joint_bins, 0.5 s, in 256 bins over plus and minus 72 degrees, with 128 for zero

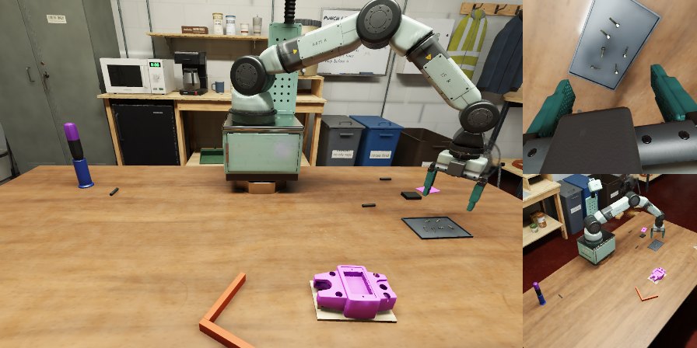R joints -66 63 -9 71 11 47 106, 289 496 855, 0 0 -100, -78 -63 0, 94. Camera 877 -56 1187, -91 6 -41, 5 100 3

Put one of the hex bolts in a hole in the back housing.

140 128 140 142 114 113 81 64
